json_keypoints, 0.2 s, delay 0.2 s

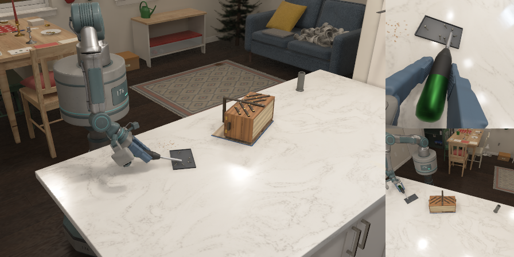R 466 -346 817, 59 33 -74, 49 -87 0, 36. Base. Camera 1124 -1556 1674, -31 83 -47, 94 35 -1
{"arm": {"points": [396.2, -386.0, 905.4, 452.7, -321.8, 816.8, 480.1, -370.2, 816.6]}, "base": [0.0, 0.0, 0.000]}

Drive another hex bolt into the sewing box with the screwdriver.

{"arm": {"points": [402.0, -383.3, 903.1, 467.3, -334.4, 814.5, 477.2, -351.8, 814.5]}, "base": [0.0, -0.1, 0.000]}
